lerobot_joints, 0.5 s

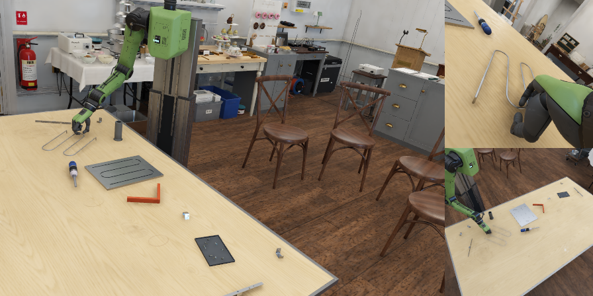R joints -19 19 96 -39 27, 375 -294 770, 5 -2 -100, 96 -26 5, 7, tips 17 31 106, 18 63 108, 7 44 73, -10 40 66. Torso joints 823. Base. Camera 2035 877 1657, -89 -22 -40, -30 94 15
{"j1.pos": -19.3, "j2.pos": 18.5, "j3.pos": 96.2, "j4.pos": -39.3, "j5.pos": 27.4, "grip.pos": 8, "thumb_x.pos": 17.4, "thumb_y.pos": 31.2, "thumb_z.pos": 106.0, "index_x.pos": 17.8, "index_y.pos": 63.0, "index_z.pos": 107.5, "middle_x.pos": 6.6, "middle_y.pos": 44.0, "middle_z.pos": 73.2, "ring_x.pos": -10.1, "ring_y.pos": 40.1, "ring_z.pos": 65.9, "t1.pos": 823.3, "forward.pos": 0.0, "left.pos": 0.0, "turn_left.pos": 0.0}

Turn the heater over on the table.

{"j1.pos": -18.6, "j2.pos": 17.9, "j3.pos": 94.1, "j4.pos": -38.0, "j5.pos": 26.8, "grip.pos": 8, "thumb_x.pos": 17.5, "thumb_y.pos": 31.3, "thumb_z.pos": 105.6, "index_x.pos": 17.7, "index_y.pos": 62.6, "index_z.pos": 107.4, "middle_x.pos": 6.6, "middle_y.pos": 43.8, "middle_z.pos": 74.6, "ring_x.pos": -10.1, "ring_y.pos": 40.1, "ring_z.pos": 66.0, "t1.pos": 823.3, "forward.pos": 0.3, "left.pos": 0.0, "turn_left.pos": 0.0}
